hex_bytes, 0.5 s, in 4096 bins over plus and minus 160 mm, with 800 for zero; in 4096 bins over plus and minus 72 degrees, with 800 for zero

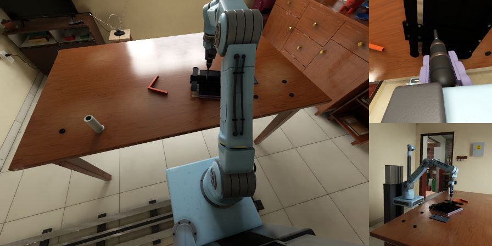R 124 436 702, 0 100 1, 97 0 24, 32. Base. Camera 624, 0 84 54, 100 0 0

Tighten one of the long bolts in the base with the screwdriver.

7F9802818800800800FFF800800800
